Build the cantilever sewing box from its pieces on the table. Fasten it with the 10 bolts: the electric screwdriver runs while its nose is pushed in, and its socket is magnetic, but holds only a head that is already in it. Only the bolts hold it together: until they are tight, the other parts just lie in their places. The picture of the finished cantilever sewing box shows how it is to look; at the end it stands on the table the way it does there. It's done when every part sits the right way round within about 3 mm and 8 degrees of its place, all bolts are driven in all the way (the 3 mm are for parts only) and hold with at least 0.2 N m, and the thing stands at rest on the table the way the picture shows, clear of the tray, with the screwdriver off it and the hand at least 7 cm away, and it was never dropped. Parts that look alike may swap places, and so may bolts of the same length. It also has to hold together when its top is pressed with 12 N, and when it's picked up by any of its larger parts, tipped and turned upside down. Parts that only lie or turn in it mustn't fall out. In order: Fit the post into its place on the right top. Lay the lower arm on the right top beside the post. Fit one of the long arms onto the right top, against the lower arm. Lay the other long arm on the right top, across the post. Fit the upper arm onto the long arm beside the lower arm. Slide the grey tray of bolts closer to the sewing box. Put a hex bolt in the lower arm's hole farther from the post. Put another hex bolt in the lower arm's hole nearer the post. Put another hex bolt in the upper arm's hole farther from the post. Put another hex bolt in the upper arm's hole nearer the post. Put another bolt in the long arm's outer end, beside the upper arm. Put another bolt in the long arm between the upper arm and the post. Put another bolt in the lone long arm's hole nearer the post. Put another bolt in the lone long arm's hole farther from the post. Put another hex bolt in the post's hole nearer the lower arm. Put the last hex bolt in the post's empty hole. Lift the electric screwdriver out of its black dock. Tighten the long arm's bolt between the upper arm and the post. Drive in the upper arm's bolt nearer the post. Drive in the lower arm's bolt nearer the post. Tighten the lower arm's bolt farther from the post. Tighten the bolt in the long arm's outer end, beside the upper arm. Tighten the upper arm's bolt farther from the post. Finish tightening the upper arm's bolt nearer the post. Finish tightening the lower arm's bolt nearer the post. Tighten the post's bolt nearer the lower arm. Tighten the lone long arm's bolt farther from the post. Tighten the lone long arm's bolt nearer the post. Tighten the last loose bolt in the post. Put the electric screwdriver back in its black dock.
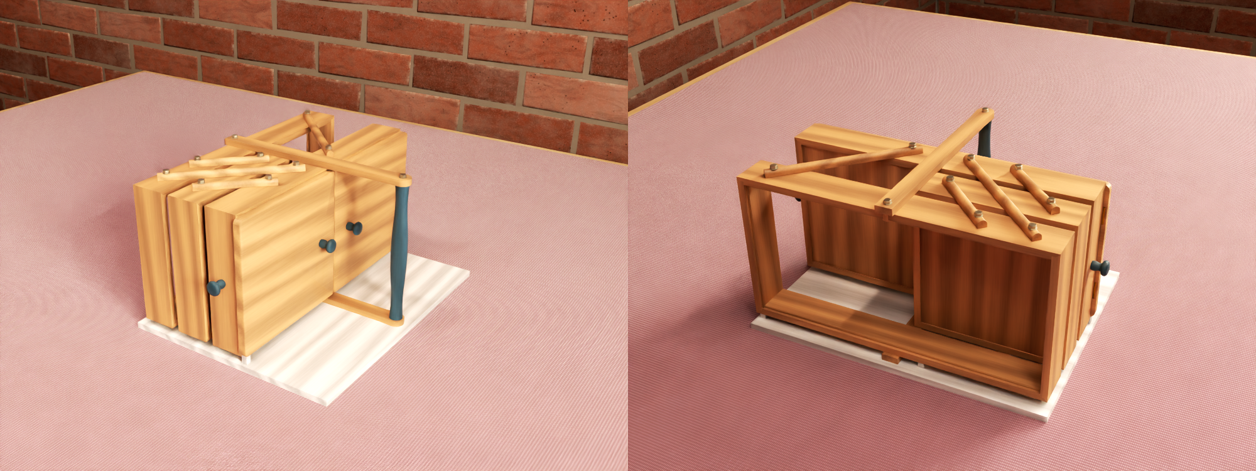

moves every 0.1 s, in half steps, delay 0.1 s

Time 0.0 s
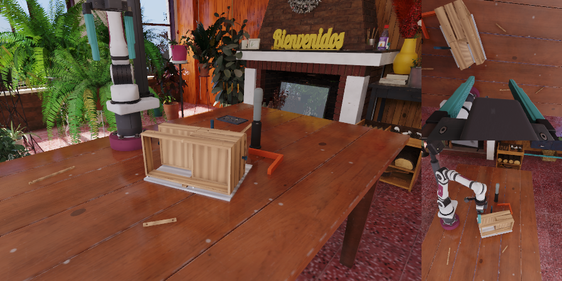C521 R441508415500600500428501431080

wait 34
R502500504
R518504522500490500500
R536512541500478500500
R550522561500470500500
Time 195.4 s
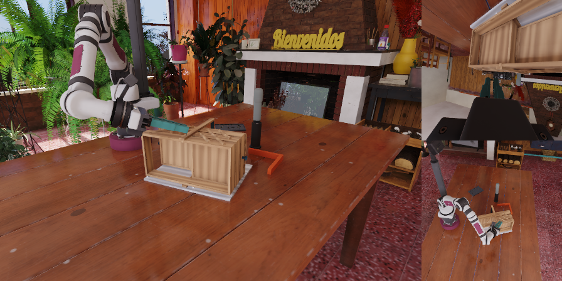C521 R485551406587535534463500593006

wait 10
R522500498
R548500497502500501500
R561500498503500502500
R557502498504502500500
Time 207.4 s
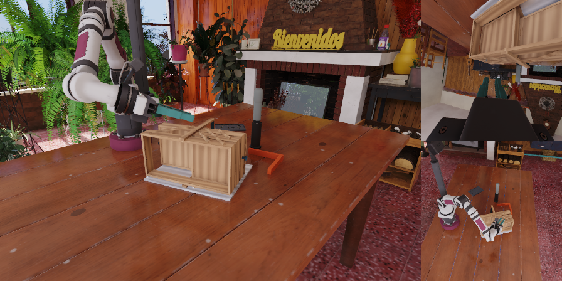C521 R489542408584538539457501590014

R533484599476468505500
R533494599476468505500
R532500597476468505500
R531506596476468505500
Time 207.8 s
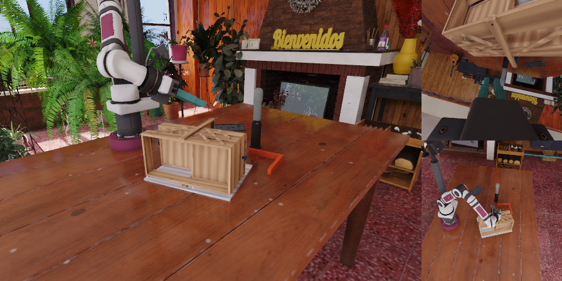C521 R496539428573548548440514578011

R531508598475466507500
R531512598475468507500
R534514598476468505500
R532516597476468505500
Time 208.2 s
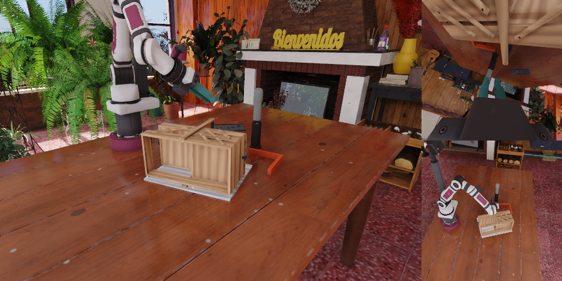C521 R502541448560561552423524560011

R531518596475468507500
R531520596475470507500
R531522596476470505500
R532524594476468505500
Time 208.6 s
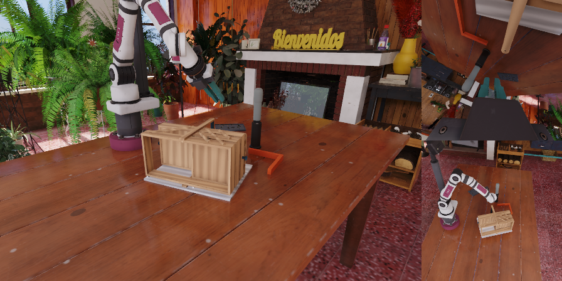C521 R509545469545572552412529537011

R532524594476468505500
R532524594476470505500
R534526593476470505500
R534528593476470505500
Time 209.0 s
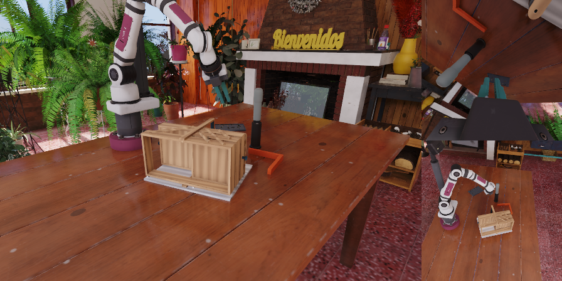C521 R516551488531583547405529511011

R533532592476470505500
R533532592476470502500
R534534593476470502500
R533536592477470503500
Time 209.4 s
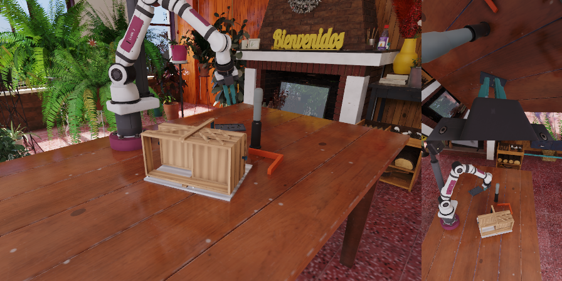C521 R522557507518591536404525485011

R533538592476470505500
R534540590476470505500
R535544589477470503500
R536548587478470502500
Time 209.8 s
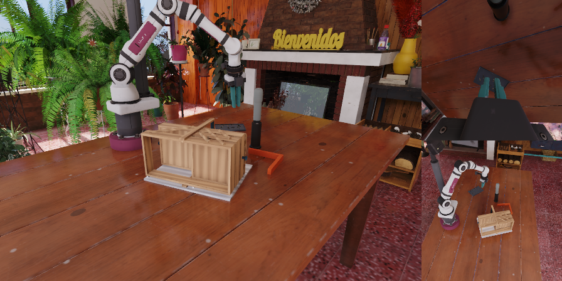C521 R530567528506598520410514458011

R534552586477472503500
R530558581479474504500
R528566576480474503500
R524572559486480501500
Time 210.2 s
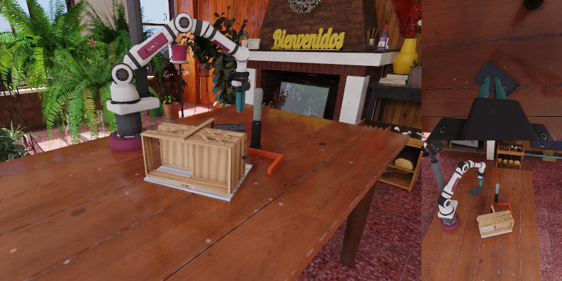C521 R536578545500600505420503440011

R516574541491486500500
R508554523497492498500
R504524509
R502506504
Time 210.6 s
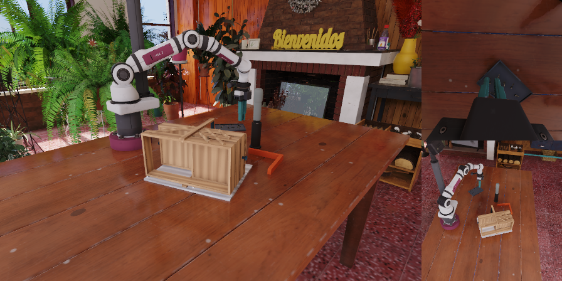C521 R538589550500600500424500435011

hold
hold
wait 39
R498502503498500499500
R489510515492500493500
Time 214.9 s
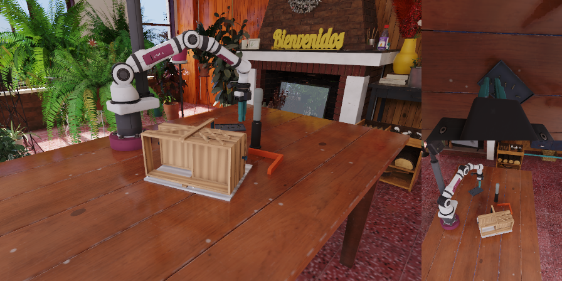C521 R538589551500600500424500435011

R480520523487500490500
R480524523483500486500
R486522517481500485500
R491518511486500488500
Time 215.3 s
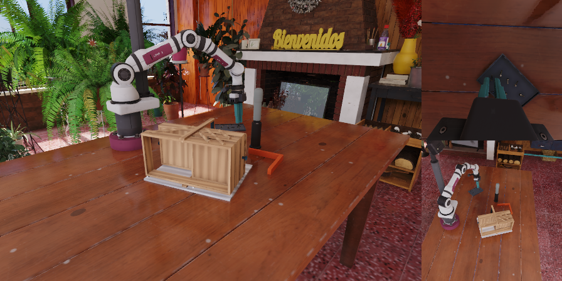C521 R535593555508599490424500435011

R495518504
R499516502
R500512500498500499500
hold
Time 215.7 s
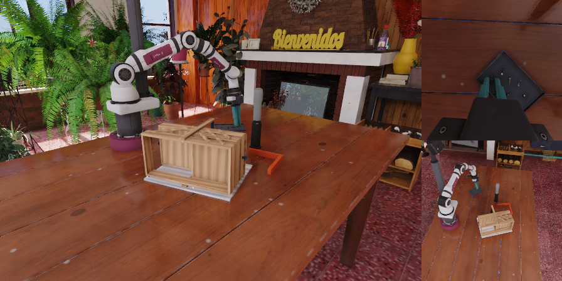C521 R534597556512598486424500435011

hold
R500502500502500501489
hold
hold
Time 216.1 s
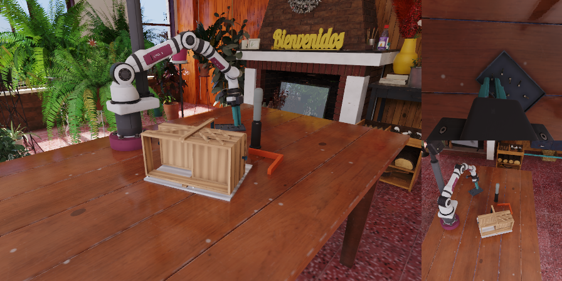C521 R534597556513598486424500435008

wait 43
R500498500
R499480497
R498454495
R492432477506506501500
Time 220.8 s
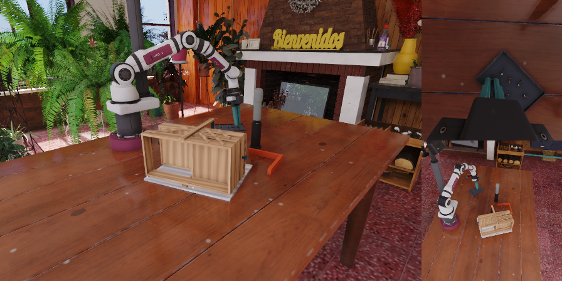C521 R534595556513598486424500435006

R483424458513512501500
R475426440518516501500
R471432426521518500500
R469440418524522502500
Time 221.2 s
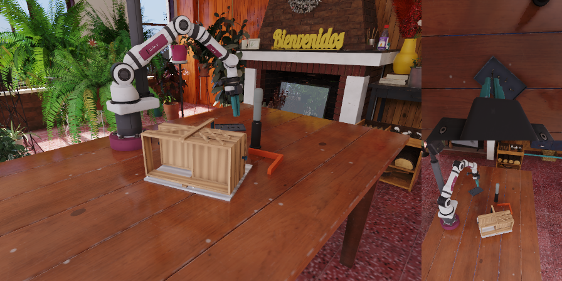C521 R530579546513599496419508441007

R468446415525522500500
R467452412525522500500
R468454411527522501500
R468458411527524501500
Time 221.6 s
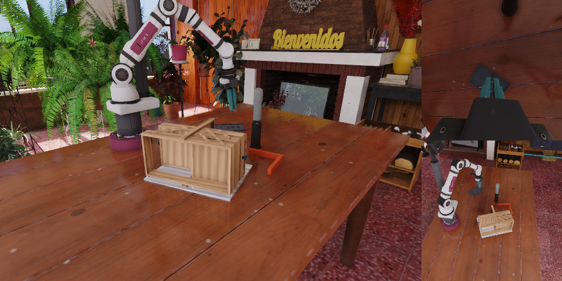C521 R525569531514598511412518455006

R467460408527524501500
R467462405527522501500
R467464405527522501500
R467466405527524501500
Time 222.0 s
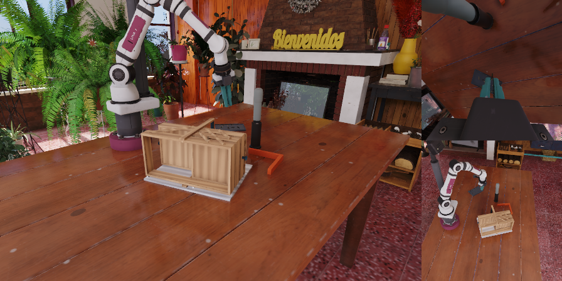C521 R518560512518594528407525474006

R464468406528524500500
R465468404528524500500
R468470403528524500500
R469472402528524500500
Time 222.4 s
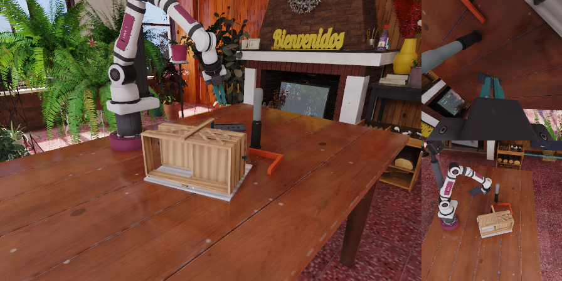C521 R511553492525587544404529496006

R469474402530524501500
R468474399530524501500
R468474399530524501500
R467478401528524500500
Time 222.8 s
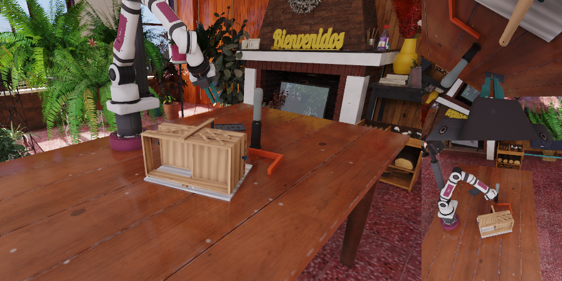C521 R504547471534576556406528519006

R467484401528524500500
R468486399531524499500
R468488399531524499500
R470490398531526499500
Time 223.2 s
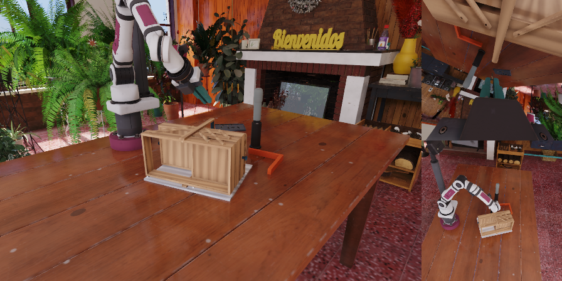C521 R497543450544563564411522540006

R470494398529526498500
R469500397529526498500
R468508399529526498500
R469522402529524498500
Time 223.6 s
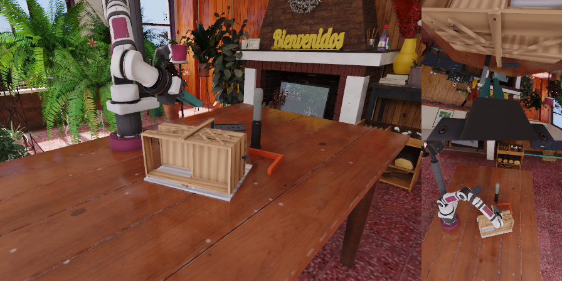C521 R491541429556548567420512558006

R473536411526522499500
R482546439517516498500
R491546467508510498500
R497530485503506499500
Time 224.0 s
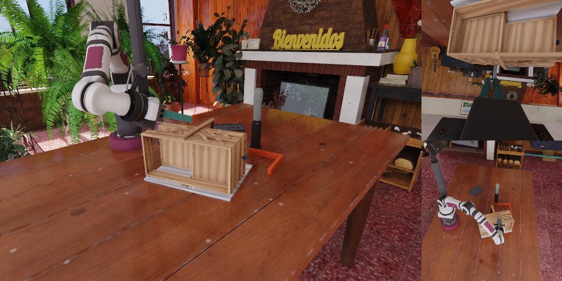C521 R485547412566536567429501570006

R498512495
hold
R500500500
hold
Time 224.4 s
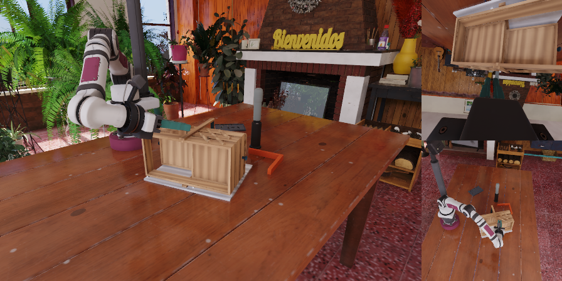C521 R485551410567535565431500572006

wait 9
R509500512
R526500531
R536500541
R537500540
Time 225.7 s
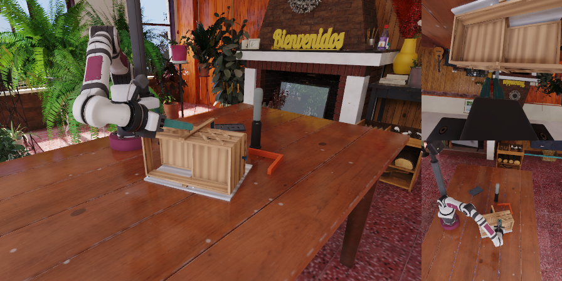C521 R487551413568535565431500572006

R528504532
R516510521
R508512509
R502510504
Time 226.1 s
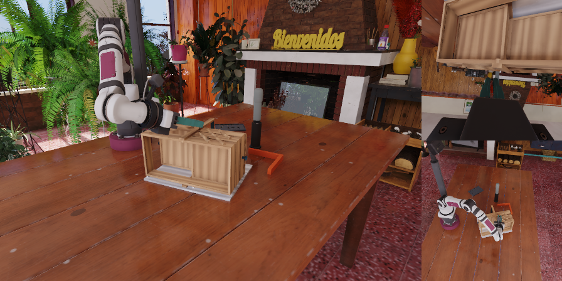C521 R493552420567535565430500572006

R502508501
R500508500
R500508500
hold
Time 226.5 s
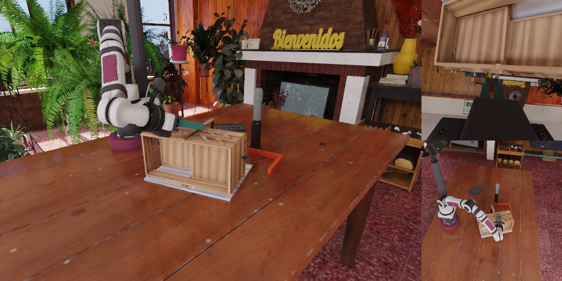C521 R494554420567535565430500572006

hold
hold
hold
hold
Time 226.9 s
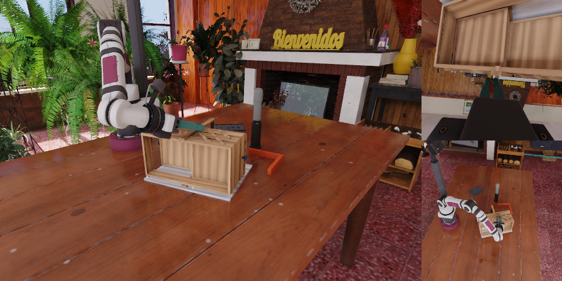C521 R494555420567535565430500572006

R500502500
R500506500
R500506500
R500506500
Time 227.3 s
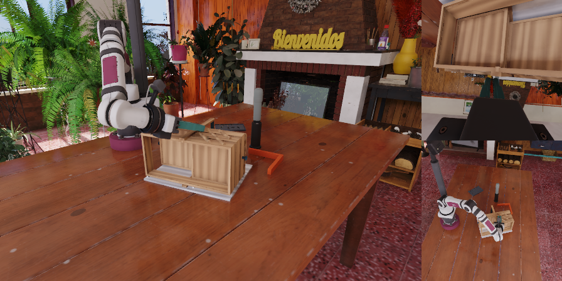C521 R494555420567535565430500572006

hold
R500504500
hold
hold
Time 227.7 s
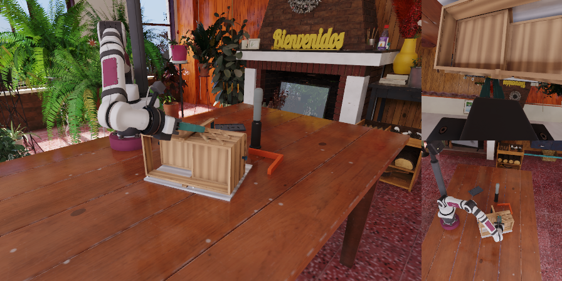C521 R494556420568534565430500572006

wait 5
R501502503
R499502502
hold
R500502500
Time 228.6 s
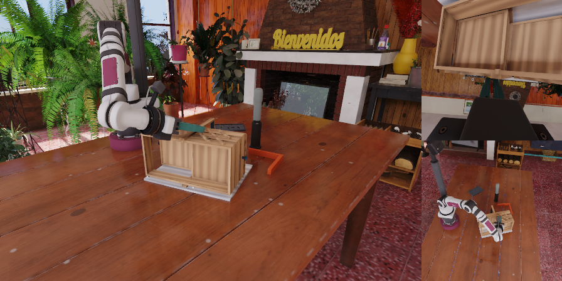C521 R494556420568535565431500572006

hold
R501502498
hold
R502502501
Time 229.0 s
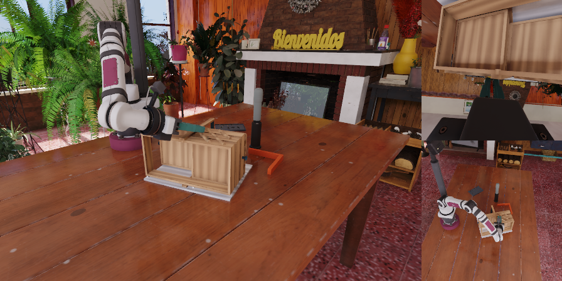C521 R494556420567534566430500572006

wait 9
R500500500
hold
R500500500500500500514
R500500500500500500508
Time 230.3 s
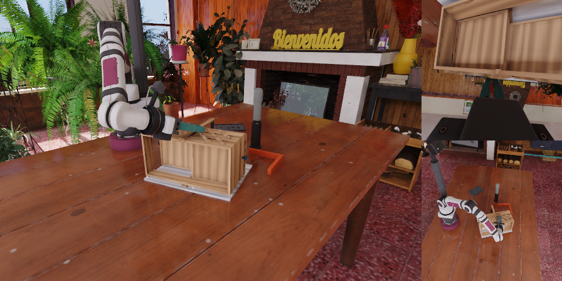C521 R494556420567535565430500572007

hold
hold
hold
R496492495
R492482491
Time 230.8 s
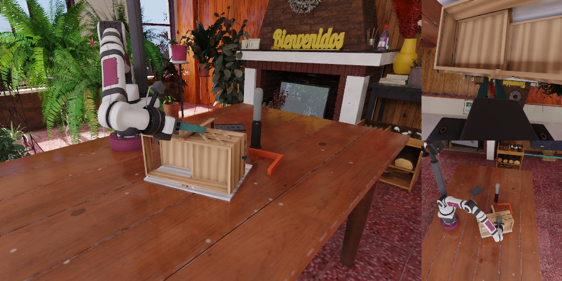C521 R494556420567535565430500572014

R479478481
R467480470
R461482464
R462484462
